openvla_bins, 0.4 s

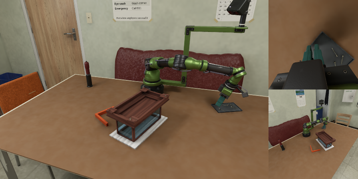R 506 83 1128, -22 78 58, 57 -37 73, 10. Camera 625, -3 -90 -43

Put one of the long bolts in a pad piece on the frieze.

128 129 129 128 128 128 27
